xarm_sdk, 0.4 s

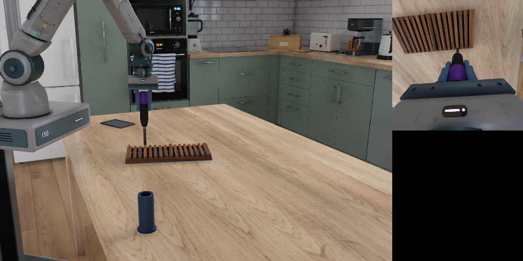R 367 271 177, -1 1 -100, -92 -40 0, 31. Base. Camera 990 -1156 513, -27 93 -27, 96 28 0
arm.set_servo_cartesian([367.5, 270.7, 177.0, 179.7, 0.6, -66.6])
arm.set_gripper_position(243)
base.move(0.0, 0.0, 0.0)

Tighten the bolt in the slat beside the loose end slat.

arm.set_servo_cartesian([368.3, 270.3, 173.9, 179.8, 0.4, -66.6])
arm.set_gripper_position(167)
